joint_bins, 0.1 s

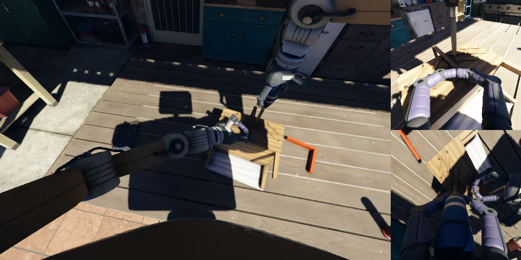R joints 114 16 -128 73 -66 31 27, 481 -243 284, 0 0 -100, -50 87 0, 22, tips 0 -21 145, 0 18 146. L joints 41 -5 -73 64 -6 -14 129, 453 -193 175, 46 -80 -38, -87 -50 0, 0, tips 0 6 129, 0 -5 130. Torso joints 584. Base. Head 0 55. Camera 91 -2 682, 57 0 -82, 0 -100 0

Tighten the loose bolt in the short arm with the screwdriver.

128 129 128 129 128 127 128 15 128 128 128 128 128 128 128 128 128 128 128 128 128 0 128 128 128 128 128 128 128 128 128 128 128 128
